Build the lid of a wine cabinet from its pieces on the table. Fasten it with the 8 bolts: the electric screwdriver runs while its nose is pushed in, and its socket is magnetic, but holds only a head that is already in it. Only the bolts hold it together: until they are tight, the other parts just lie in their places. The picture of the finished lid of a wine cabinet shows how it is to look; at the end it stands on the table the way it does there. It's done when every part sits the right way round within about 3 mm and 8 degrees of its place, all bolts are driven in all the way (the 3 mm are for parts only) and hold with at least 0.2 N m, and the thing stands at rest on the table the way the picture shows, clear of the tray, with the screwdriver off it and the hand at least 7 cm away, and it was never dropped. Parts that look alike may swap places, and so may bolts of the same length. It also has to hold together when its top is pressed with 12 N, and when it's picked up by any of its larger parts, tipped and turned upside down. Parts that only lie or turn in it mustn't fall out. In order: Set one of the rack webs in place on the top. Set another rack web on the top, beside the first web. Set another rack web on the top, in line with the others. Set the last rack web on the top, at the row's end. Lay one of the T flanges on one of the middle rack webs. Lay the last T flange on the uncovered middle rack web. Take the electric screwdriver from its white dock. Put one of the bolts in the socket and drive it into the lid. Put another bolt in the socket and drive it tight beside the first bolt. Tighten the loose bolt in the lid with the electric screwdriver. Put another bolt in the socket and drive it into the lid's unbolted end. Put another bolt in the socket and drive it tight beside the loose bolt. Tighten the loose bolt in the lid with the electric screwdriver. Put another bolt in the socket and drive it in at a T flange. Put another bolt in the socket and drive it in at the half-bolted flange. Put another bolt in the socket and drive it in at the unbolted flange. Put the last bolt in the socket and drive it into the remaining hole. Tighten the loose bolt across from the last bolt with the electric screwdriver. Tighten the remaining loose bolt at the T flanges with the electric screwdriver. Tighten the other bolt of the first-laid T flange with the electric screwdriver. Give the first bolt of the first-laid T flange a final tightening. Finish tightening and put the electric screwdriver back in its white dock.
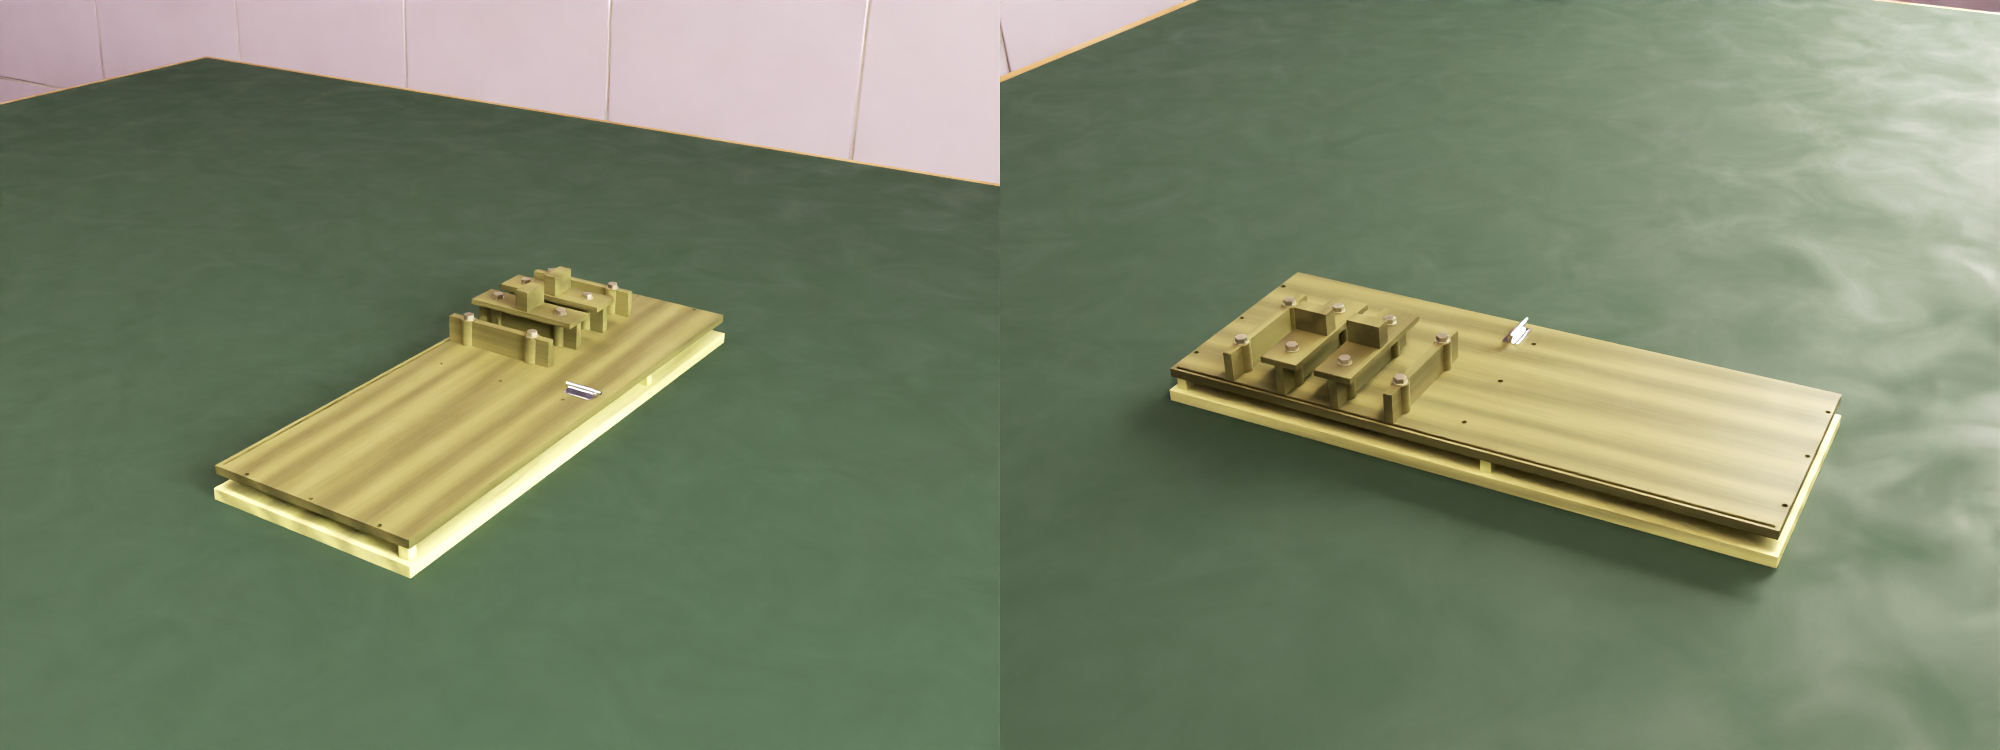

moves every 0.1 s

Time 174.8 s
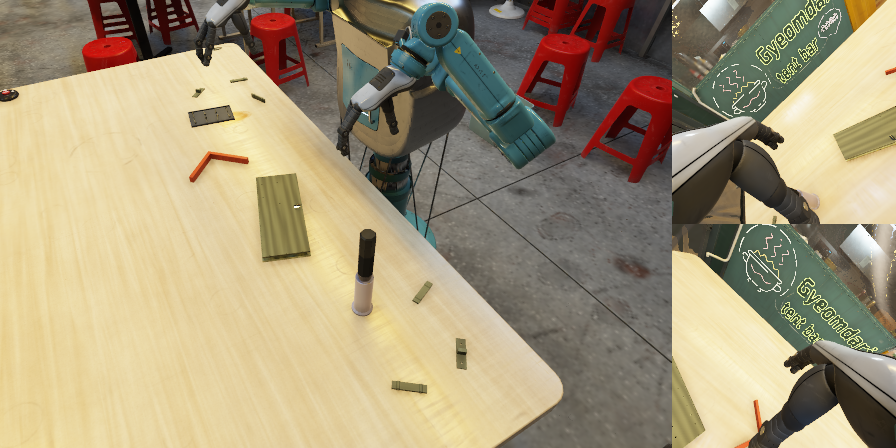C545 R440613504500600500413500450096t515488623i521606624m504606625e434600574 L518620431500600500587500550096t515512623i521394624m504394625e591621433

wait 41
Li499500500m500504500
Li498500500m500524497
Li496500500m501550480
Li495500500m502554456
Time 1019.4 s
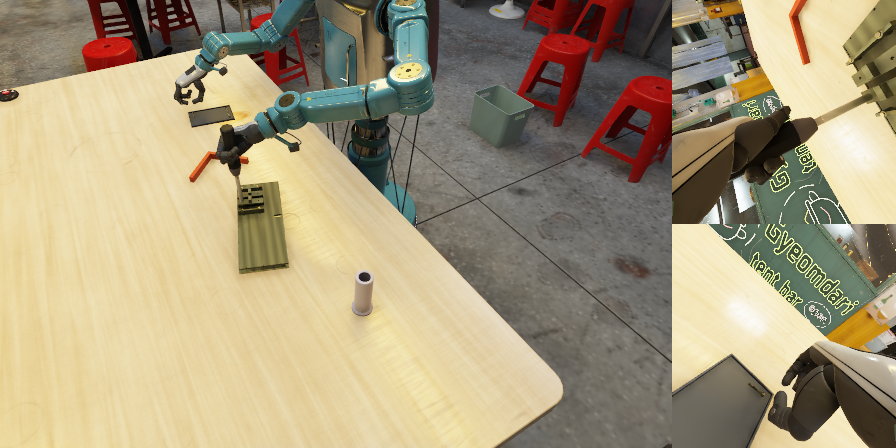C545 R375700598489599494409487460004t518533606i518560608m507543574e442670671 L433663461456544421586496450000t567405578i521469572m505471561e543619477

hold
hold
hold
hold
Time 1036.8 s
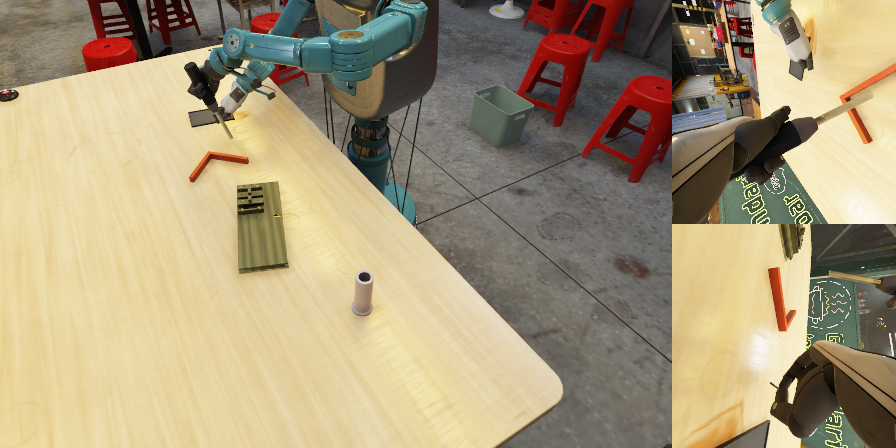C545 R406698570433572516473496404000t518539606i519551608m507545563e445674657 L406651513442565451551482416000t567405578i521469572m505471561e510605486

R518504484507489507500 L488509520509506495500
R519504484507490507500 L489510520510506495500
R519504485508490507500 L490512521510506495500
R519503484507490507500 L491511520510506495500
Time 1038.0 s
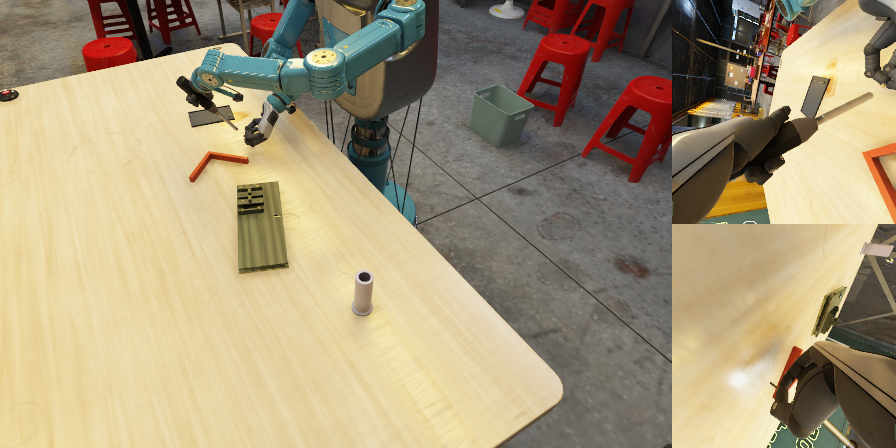C545 R429701549412547501512523403000t518539606i519551608m507545563e448674640 L398668532448585489530506405000t567405578i521469572m505471561e496621498

R507501494502497502500 L504508502501500499500e501501499
R503500497 L506508503
L506507503
L505507503
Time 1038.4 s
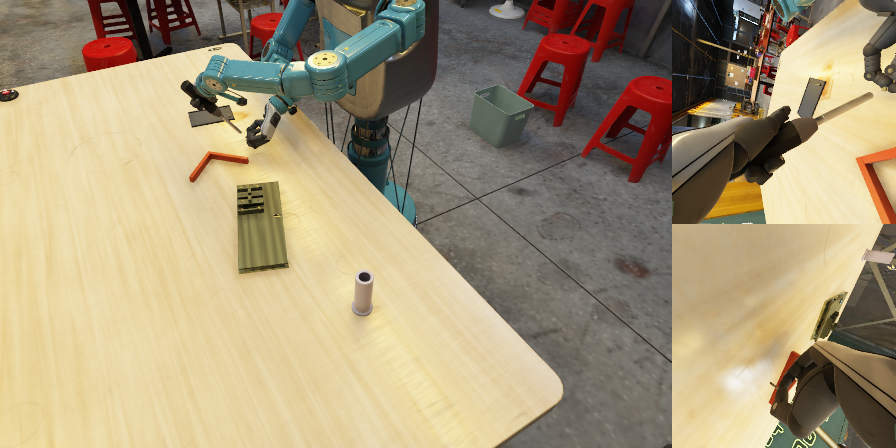C545 R430701547411546500513525404000t518539606i519551608m507545563e449674639 L400672534449585489531506405000t567405578i521469572m505471561e497622497

L503504501
hold
L501500500
hold
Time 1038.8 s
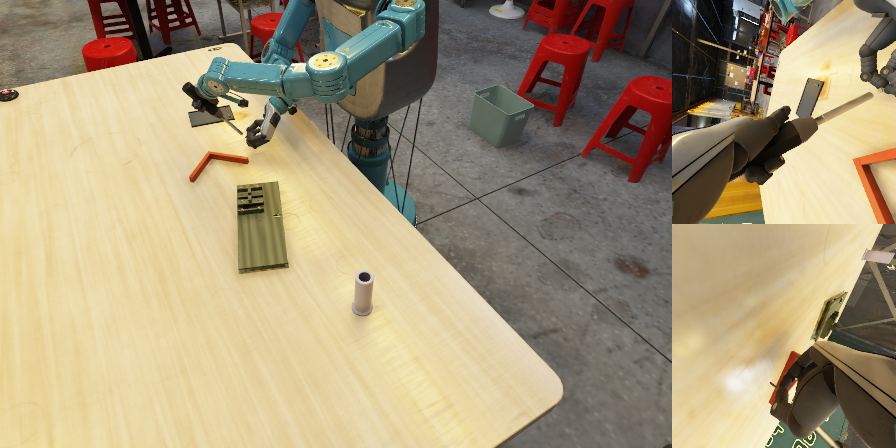C545 R430701547411546500513524404000t518539606i519551608m507545563e449674639 L400673534449585489531506405000t567405578i521469572m505471561e497623497

hold
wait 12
R500499500
R497496499
R494494498
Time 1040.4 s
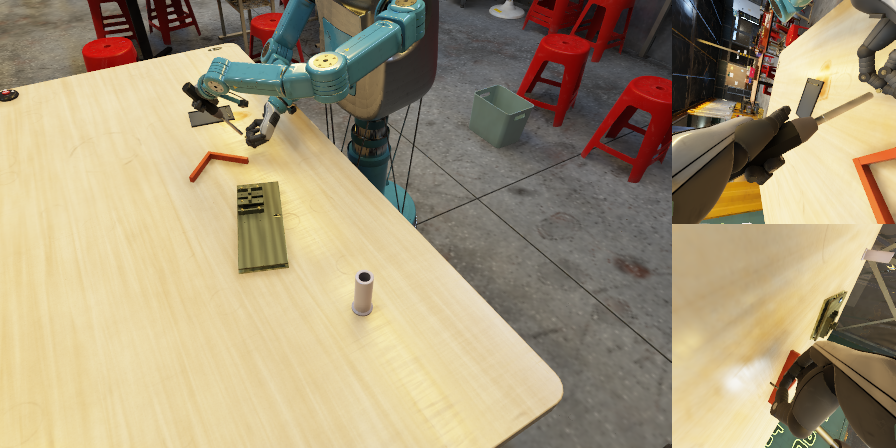C545 R429701547411546500513524404000t518539606i519551608m507545563e448674639 L400673534449585489531506405000t567405578i521469572m505471561e498623497

R495496498
R498498499
hold
R500498500
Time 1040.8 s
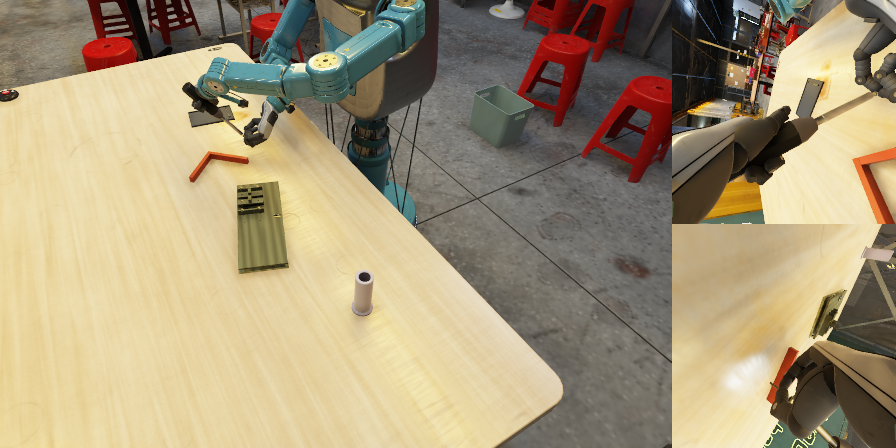C545 R428700547411546500513524404000t518539606i519551608m507545563e448673638 L400673534449585489531506405000t567405578i521469572m505471561e498623497

R500498500
R500498500
hold
R499498499
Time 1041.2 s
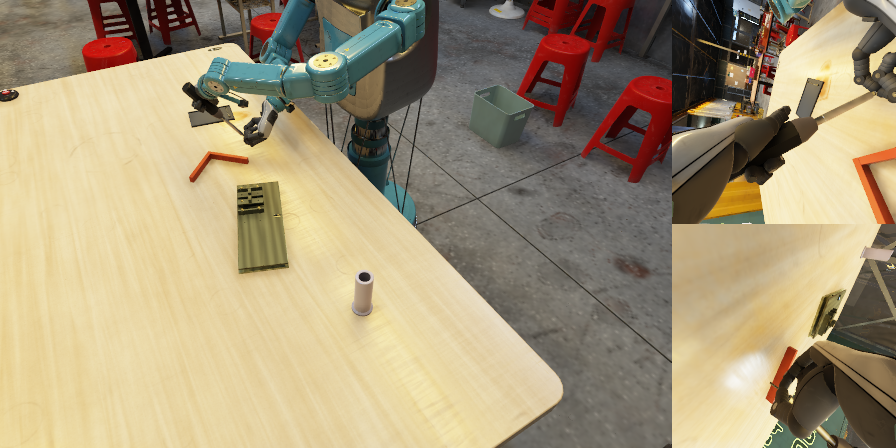C545 R428699547411546500513524404000t518539606i519551608m507545563e448673638 L400673534449585489531506405000t567405578i521469572m505471561e498623497

hold
hold
Ri500498499
R500499500
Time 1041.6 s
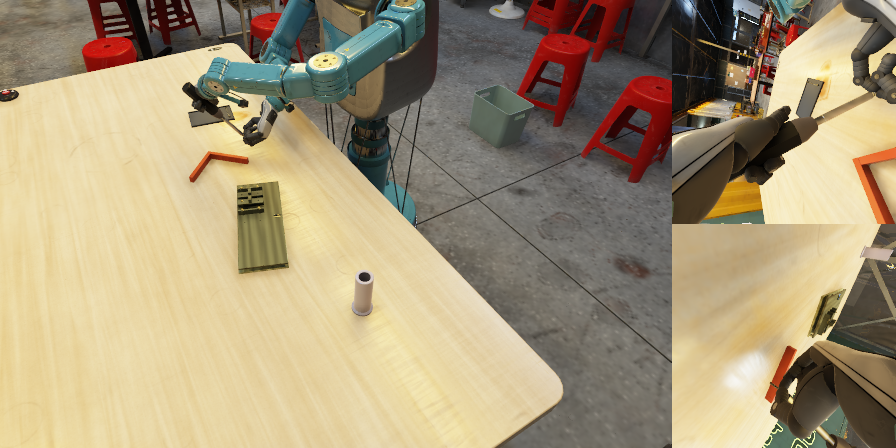C545 R428699547411546500513524404000t518539606i519551608m507545563e447673638 L400673534449585489531506405000t567405578i521469572m505471561e498623497

hold
hold
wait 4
Re528517504
hold
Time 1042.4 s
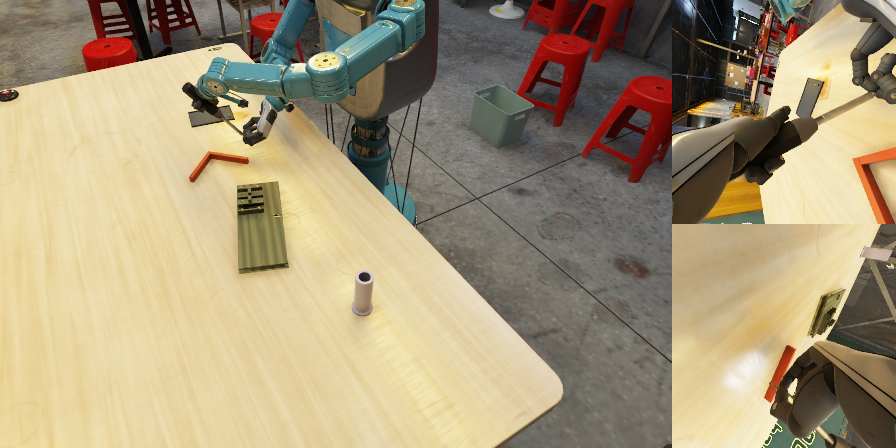C545 R428698546411546500513524404000t518539606i519551608m507545563e451675638 L400673534449585489531506405000t567405578i521469572m505471561e498623497

R500500501t501504498
R499498500
R500499500 L500499500
hold
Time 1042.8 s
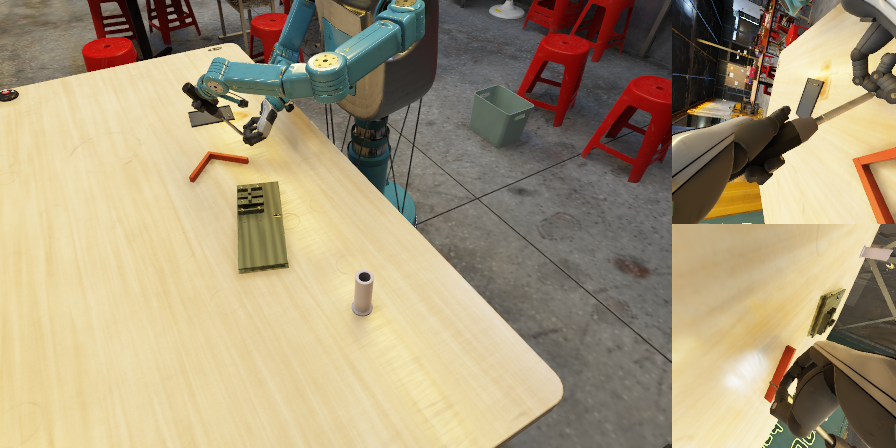C545 R428698546411546500513524404000t519539606i519551608m507545563e454677639 L400673534449585489531506405000t567405578i521469572m505471561e497623496

R500499500
hold
hold
R500499500
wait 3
R500499500
hold
hold
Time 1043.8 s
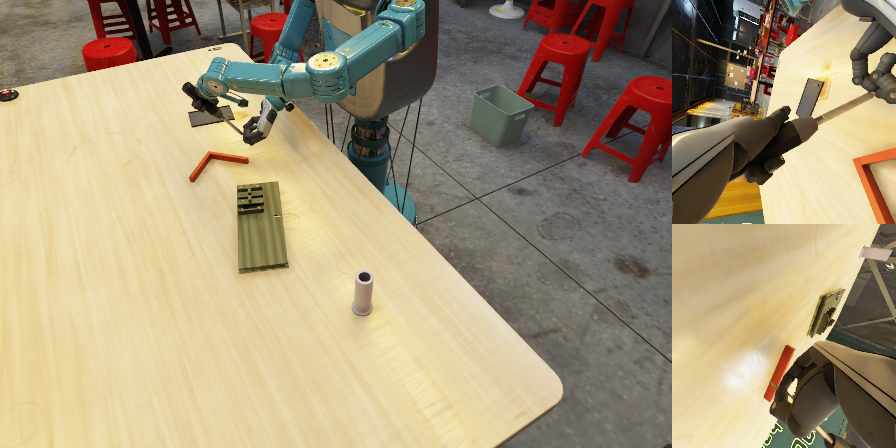C545 R428698546411546500513524404000t519539606i519551608m507545563e454677639 L400673534449585489531506405000t567405578i521469572m505471561e497623497

hold
hold
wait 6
Rt500504498
L501499499499498499500
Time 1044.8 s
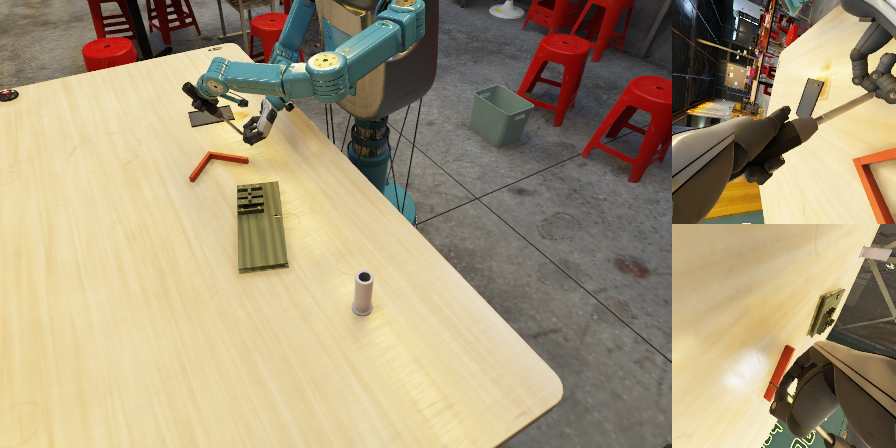C545 R428698546411546500513524404000t519539606i519551608m507545563e454677639 L400673534449585489531506405000t567405578i521469572m505471561e497623497

L503498498499497499500
L504496498498496501500
R500499499 L505495498498496502500
Rt499504497 L506495498498496503500
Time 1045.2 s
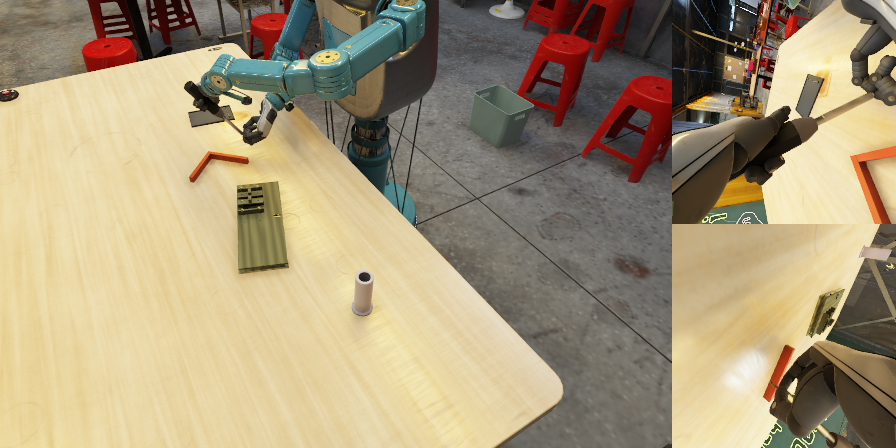C545 R428698546411546500513524404000t519539606i519551608m507545563e454677638 L402672533448584483536504407000t567405578i521469572m505471561e499620495

L506495498498496503500
L507495499498496503500
L507494500498496504500e506486494
L507494500497496504500
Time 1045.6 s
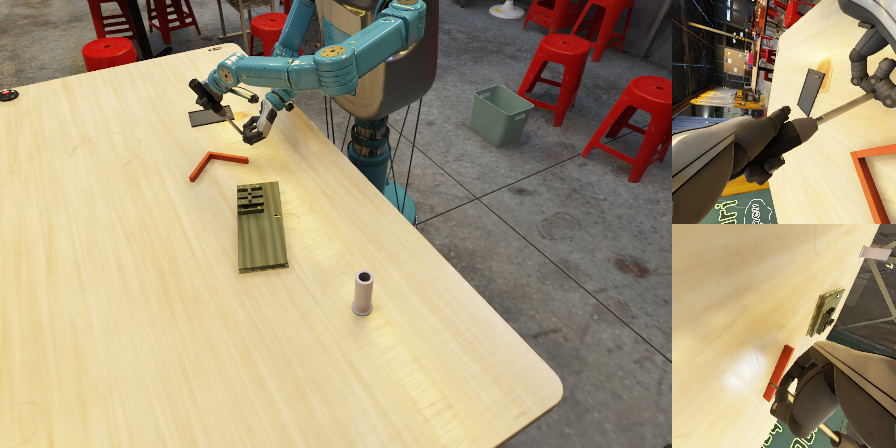C545 R428697546411546500513524404000t518539606i519551608m507545563e454677638 L404670532445580477541503409000t567405578i521469572m505471561e502616492

Rt500504498 L507495500497496503500
R500500500 L507495500498496503500
L506496500497495501500
R499499500 L504497498496491499500
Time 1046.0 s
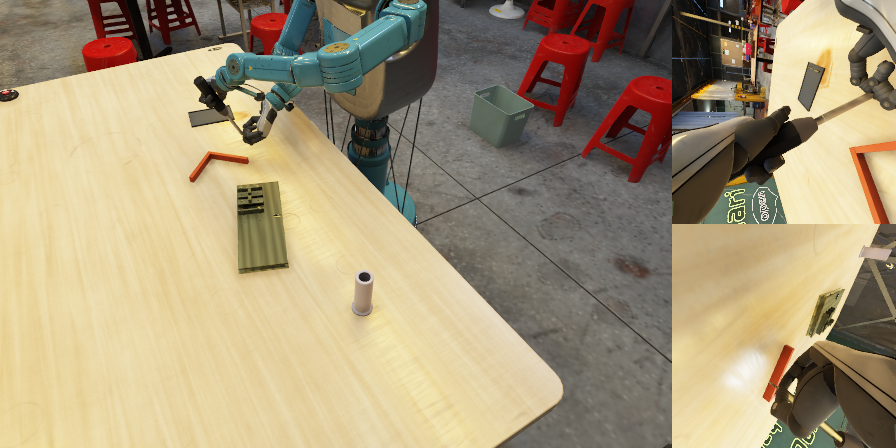C545 R428697546411546500513524404000t518539606i519552608m507545563e454677638 L406668531444577469548500412000t567405578i521469572m505471561e504613490

L503498498496488497500
L503499497495486495500
R500499500 L504499497494485495500
L505498497494484495500
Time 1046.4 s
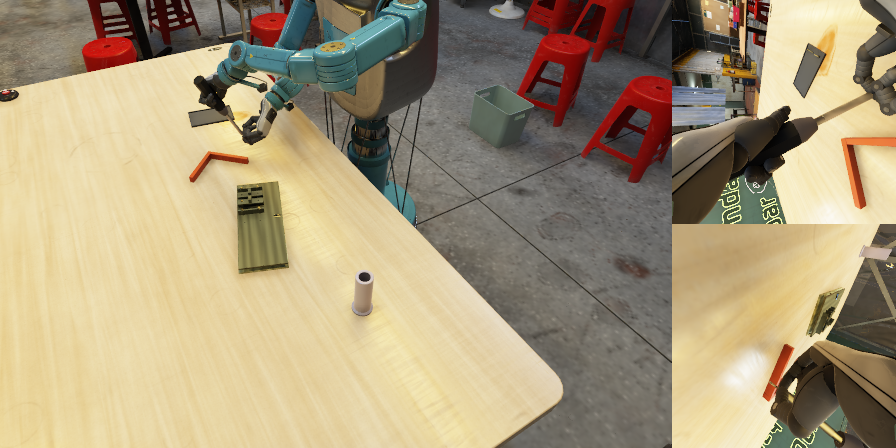C545 R428697546411546500513525404000t518539606i519551608m507545563e454677638 L408668529456576453564491424000t567405578i521469572m505471561e502614492

L505499497494484495500
L505498497494485495500
L505498497494485495500
R500499500 L505498498494485495500
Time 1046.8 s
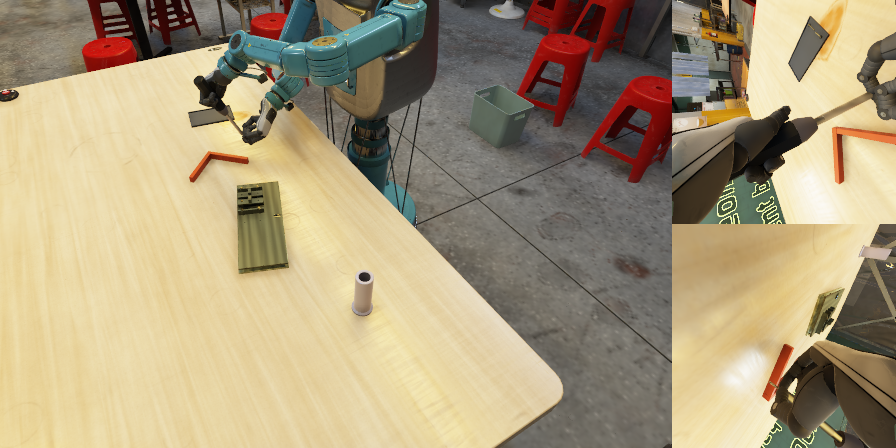C545 R428697546411546500513524404000t518539606i519552608m507545563e454677638 L411667527472574439579481441000t567405578i521468572m505471561e497613496

L505499498494485495500e485493514
R499499500 L505499498494485495500
L505499498494484496500
L505498499494485496500
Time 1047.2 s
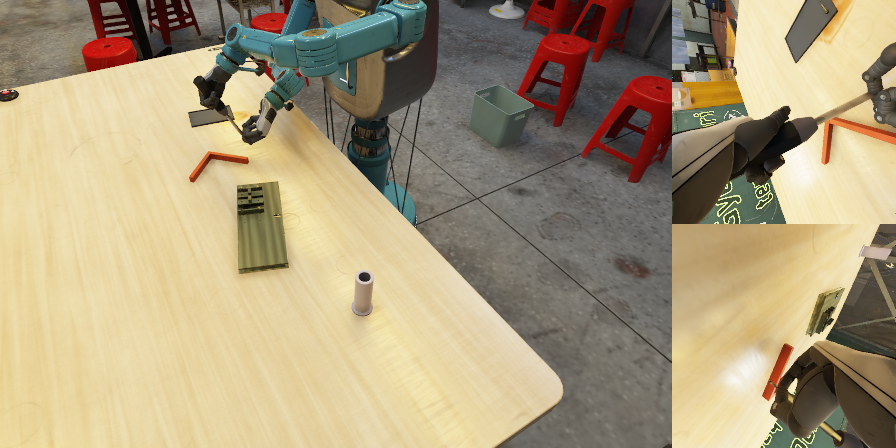C545 R428697546411546500513525404000t518539606i519552608m507545563e454677638 L413667525492569428588472462000t567404578i521468572m505471561e491611502

Ri501496498 L505498499494485495500
L506499499494485495500
L505499500496488496500
L503499500498494498500
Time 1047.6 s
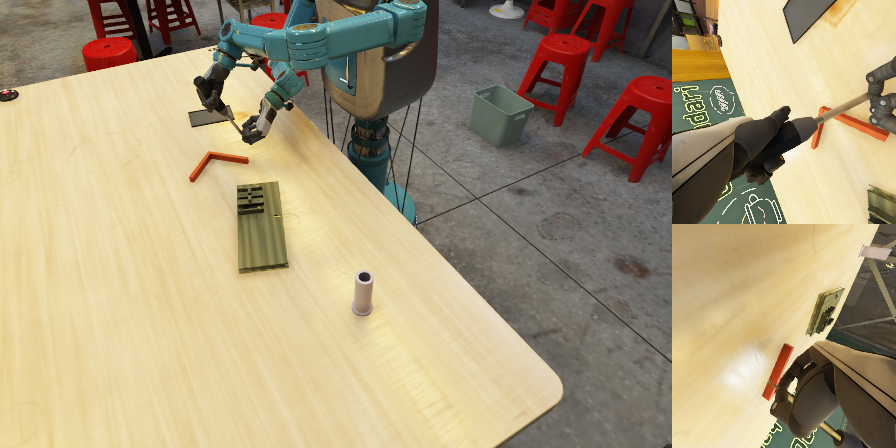C545 R427697546411546500513524404000t518539606i520551608m507545563e454677638 L416666525509564424592465482000t567404578i521468572m505471561e486610509

R500499499
hold
Rt500505497 L500500501
R499499500
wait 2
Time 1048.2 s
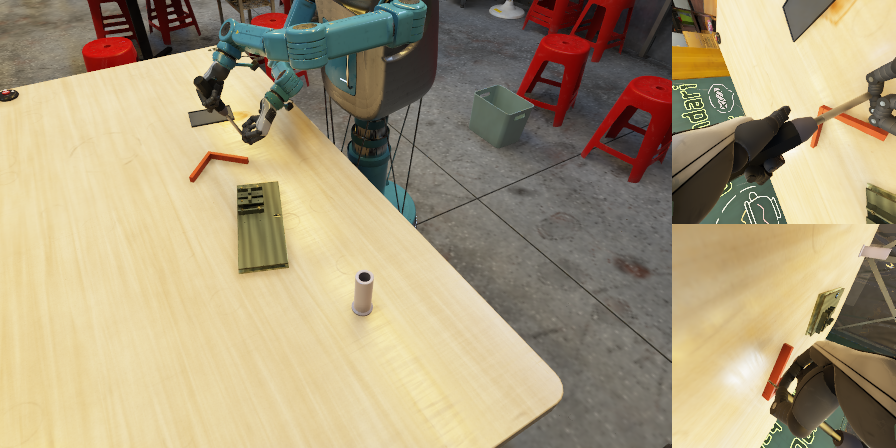C545 R427697546411546500513524404000t519539606i520551608m507545563e454677638 L416666525510564424592464482000t567404578i521468572m505471561e485610509

R500499500 L500499500
L499498500
R500499500 L499496500
L499496500
L499496500
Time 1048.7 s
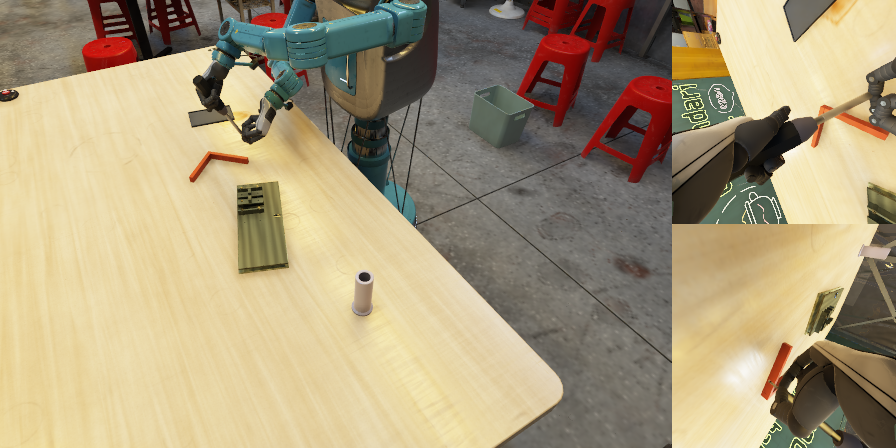C545 R427696546411546500513524404000t518539606i520551608m507545563e454677638 L416665525510564424592464482000t567404578i521468572m505471561e485610509

hold
hold
L500498500
hold
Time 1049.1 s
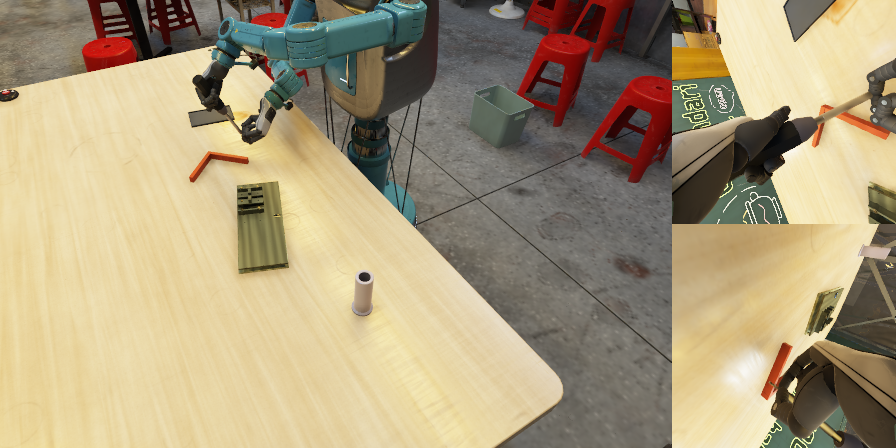C545 R427696546411546500513524404000t518539606i520551608m507545563e454677638 L415665525510563423592464482000t567404578i521468572m505471561e485610509

hold
hold
hold
hold
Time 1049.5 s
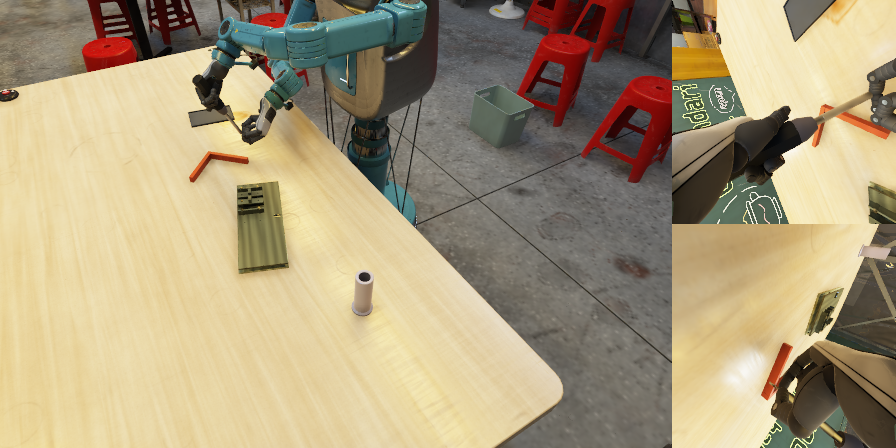C545 R427696546411546500513524404000t517539606i520551608m507545563e454677638 L415665525510563423592464482000t567404578i521468572m505471561e485610509

hold
hold
Rt501502498i500498499
Rt500499500i500499500
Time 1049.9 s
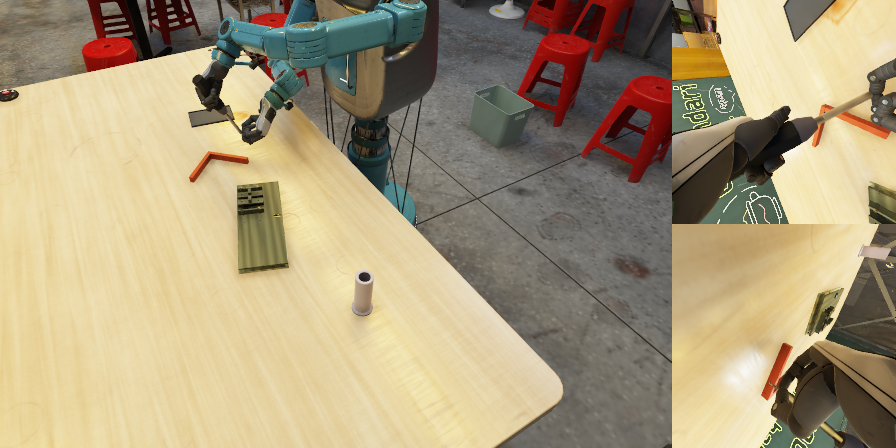C545 R427696546411546500513524404000t517538606i519551608m507545563e454677638 L415665525510563423592464482000t567404578i521468572m505471561e485610509

Ri500501500
Rt500498500i500502500
Rt500498500i500503500
Rt500497500i500504500
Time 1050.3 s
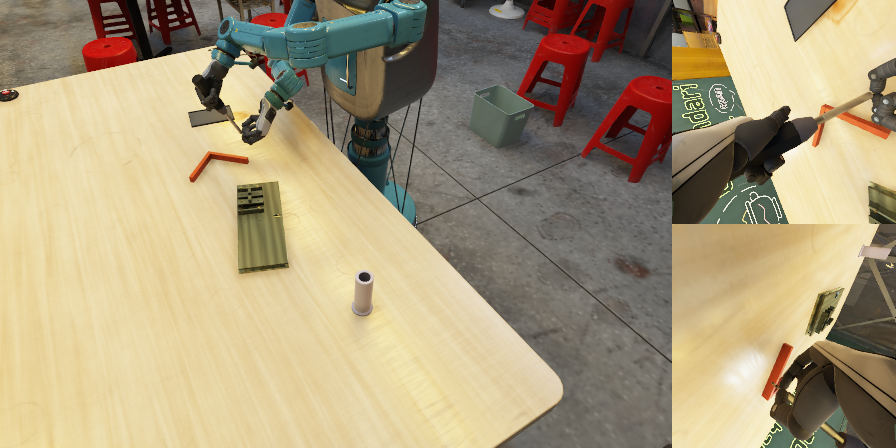C545 R427697546411546500513525404000t517536606i519554608m507545563e454677638 L415665525510564423592464482000t567404578i521468572m505471561e485609509

Rt500496500i499507500m500499504
Rt500498500m500500506
Rm500500506
Rm500500506
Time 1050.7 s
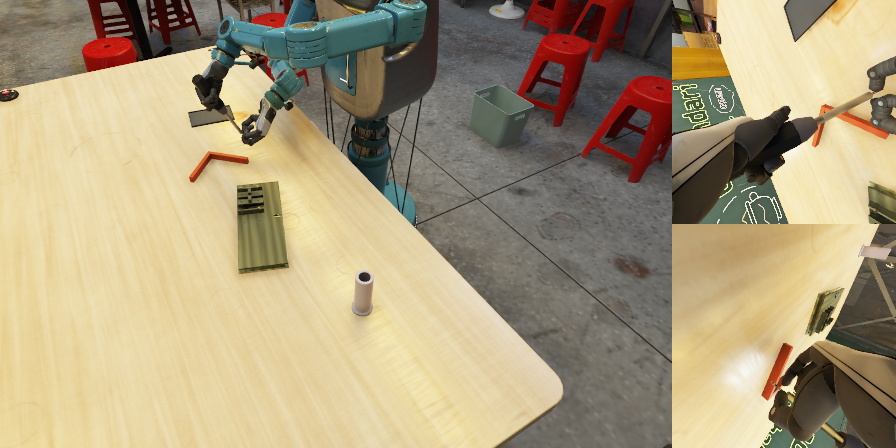C545 R427697546411546500513524404003t517534606i518560608m507544569e454677638 L415665525510564423592464482000t567404578i521468572m505471561e485609509

Rm500499505
hold
hold
R501499500 L500498500
R503499500m499500501 L499496500
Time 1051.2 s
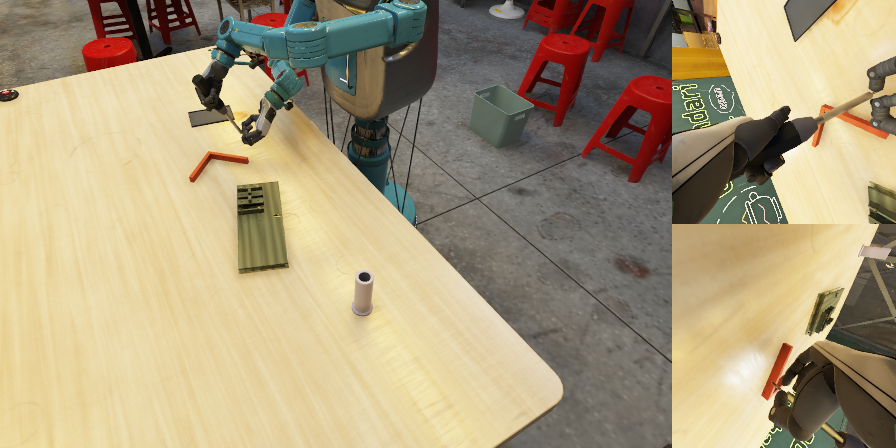C545 R427696546411546500513524404003t517534606i518560608m507543573e454677638 L415664525510564423592464482000t567404578i521468572m505471561e485609509

R506498500 L498493499
R508497500 L498492499
R509496500 L497491499
R509496500 L497492499
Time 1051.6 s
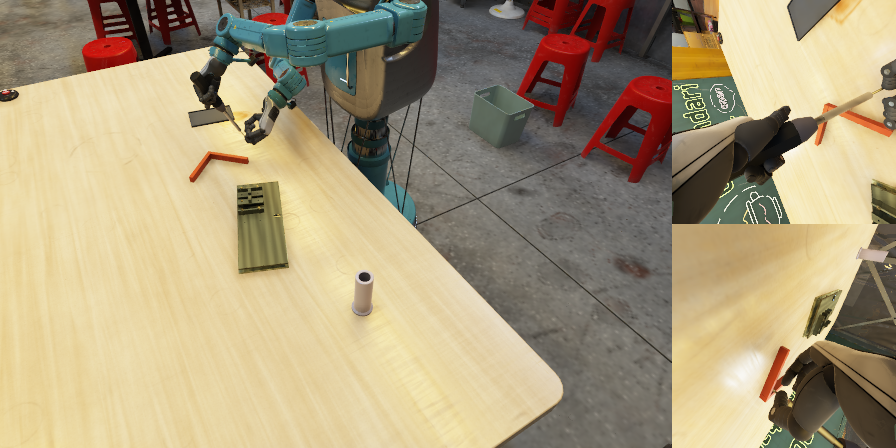C545 R430695546411546500513524404003t517534606i518560608m506543574e455677637 L414662524510564423592464482000t567404578i521468572m505471561e485608509

R507497500 L497494499
R505498500 L499496499
hold
L500499500
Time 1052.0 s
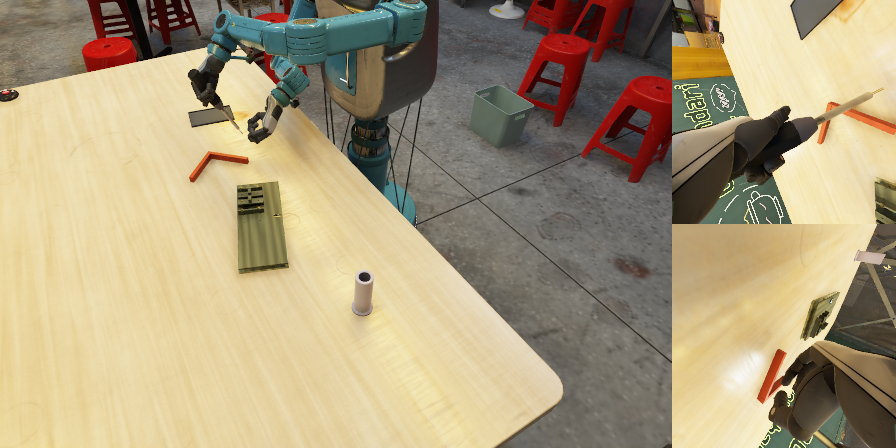C545 R433694546411546500513524404003t517534606i518560608m506543574e456677637 L414660524510564423592464482000t567404578i521468572m505471561e485607510

hold
hold
hold
hold
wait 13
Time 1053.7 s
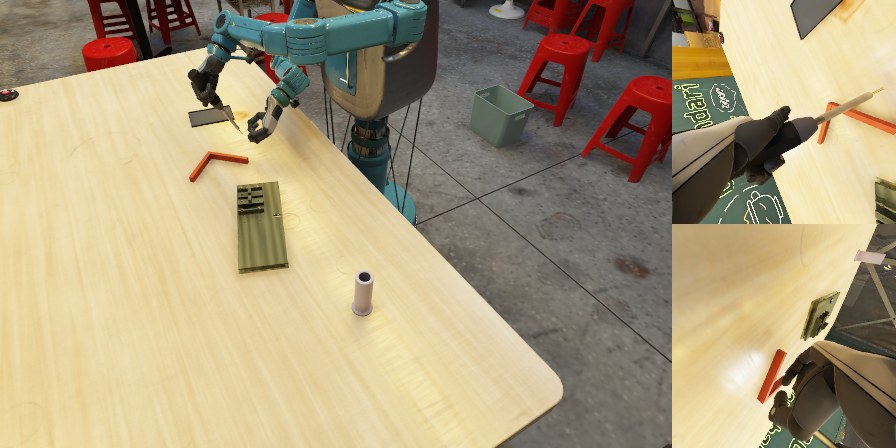C545 R432694546411546500513524404003t517534606i518560608m506543574e456677637 L414660524510564423592464482000t567404578i521468572m505471561e485608510

hold
hold
hold
hold
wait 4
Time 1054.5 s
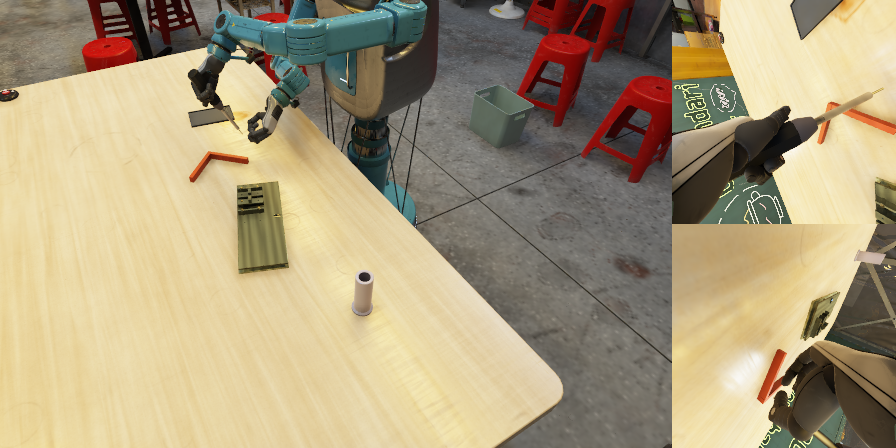C545 R432694546411546500513524404003t517534606i518560608m506543574e456677637 L414660524510564423592464482000t567404578i521468572m505471561e485608510

R500499500 L500498500501500501500e500496500
R500492501 L499491498
R501484502 L498483495500500502500
R503477510 L502475484498500504500
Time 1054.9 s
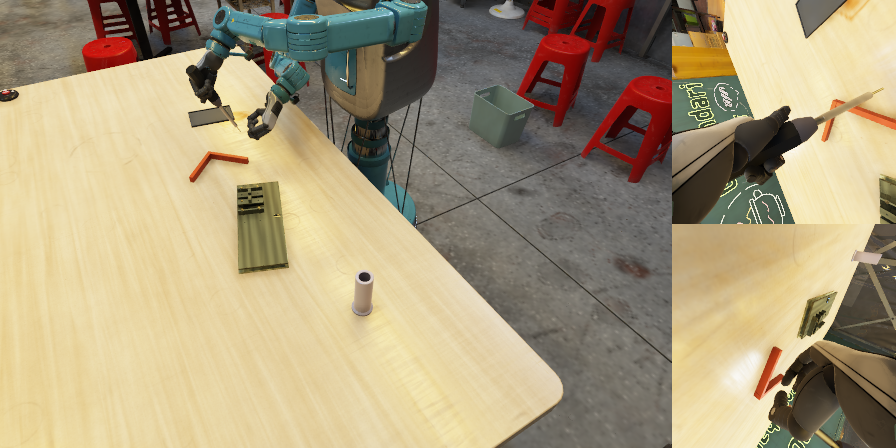C545 R433690547411546500513524404003t517534606i518560608m506543574e456677636 L413656522508563423592466482000t567404578i521468572m505471561e485605509

R505474519 L509472472496500505500
R507478525 L517474462496500506500
R508484526 L522481457496500507500e533489467
R506488523 L525487455496500507500
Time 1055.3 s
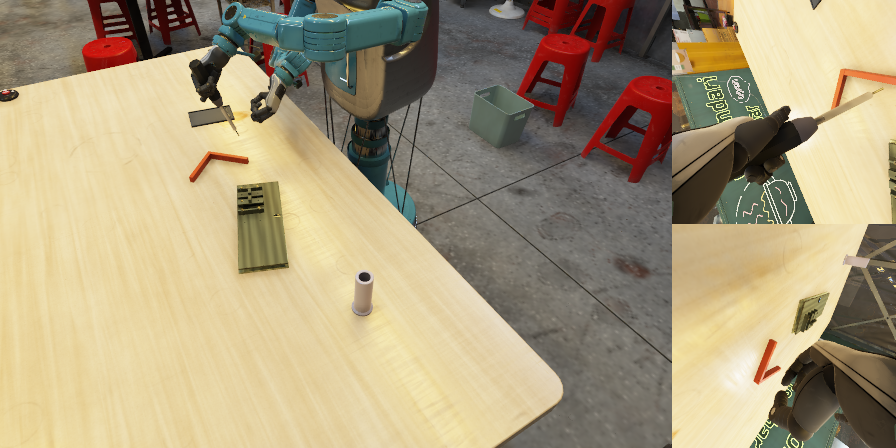C545 R435682557411546499513524404003t517534606i518560608m506543574e454677642 L420646506502559419595474484000t567404578i521468572m505471561e496600498

R505490517 L526490457496500506500
R503495509 L526493457496499506500
L526494455496499506500e541500474
R500500500e497501497 L527496454496500506500
